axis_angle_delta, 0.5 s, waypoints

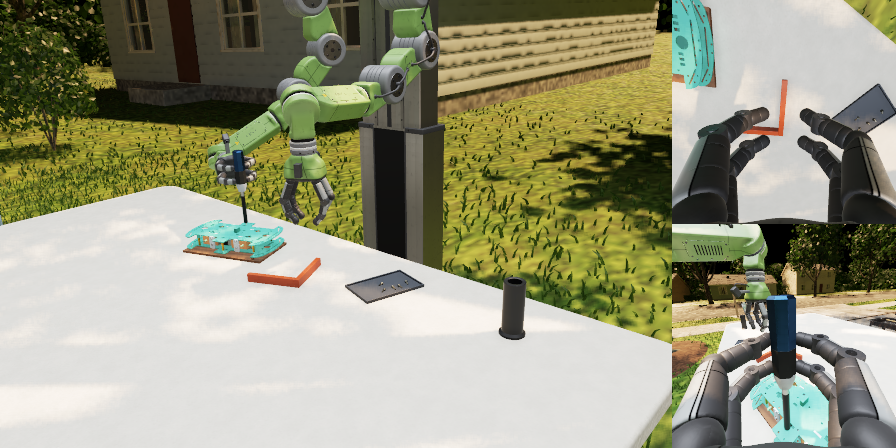R 470 -58 191, 35 94 1, 94 -35 -2, 21, tips 18 -19 145, 18 18 144, -18 19 144, -18 -18 144. L 492 250 141, 0 0 -100, -50 87 0, 33, tips 18 25 146, 18 -25 147, -18 -25 146, -18 25 147. Base. Camera 1262 1208 550, -63 -70 -33, -73 68 -5

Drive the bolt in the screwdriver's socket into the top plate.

right position: 0.0 0.0 -0.5; gripper: 0.6; thumb: 0.0 2.4 -1.1; index: 0.1 -3.5 -2.0; middle: 0.1 -3.5 -1.9; ring: 0.1 3.6 -2.1
left position: 0.0 0.0 0.0; gripper: 3.3; thumb: 0.0 0.0 0.0; index: 0.0 0.0 0.0; middle: 0.0 0.0 0.0; ring: 0.0 0.0 0.0
base: 0.0 0.0 0.0
